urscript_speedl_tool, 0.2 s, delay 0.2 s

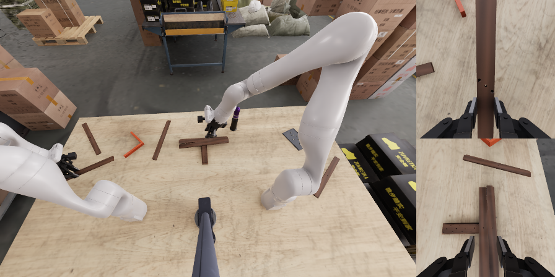R -1 668 497, -38 92 7, -6 -10 99, 38. L -661 708 281, 14 99 1, 41 -5 -91, 27. Camera 814, 0 83 56, 100 0 0

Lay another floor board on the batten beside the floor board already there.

speedl(in_tool([0.009, 0.005, -0.086, 0.08, 0.63, 0.03]), a=5) # right
rq_move(142) # right
speedl(in_tool([0.140, 0.014, -0.021, -0.09, 0.24, 0.07]), a=5) # left
rq_move(201) # left
